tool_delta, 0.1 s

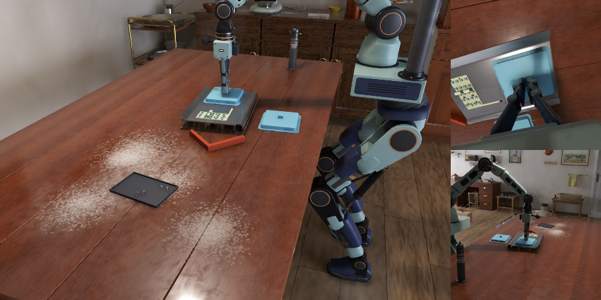R -3 479 1333, 1 100 0, 24 -1 97, 7. Base. Camera 554, 0 49 87, 100 0 0

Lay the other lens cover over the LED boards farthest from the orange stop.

R500500500500500500514
